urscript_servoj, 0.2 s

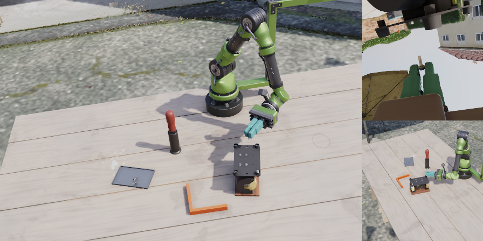R joints -37 28 -1 132 -125 97 -47, 392 22 171, 69 -71 -11, 72 69 5, 8. Camera 1516 -245 1210, -77 2 -64, 11 99 -11
servoj([-0.6479, 0.4846, -0.0139, 2.3118, -2.1768, 1.6989, -0.8152])
rq_move(233)

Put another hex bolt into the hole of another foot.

servoj([-0.7328, 0.6051, -0.0298, 2.2430, -2.1883, 1.8113, -0.8617])
rq_move(254)
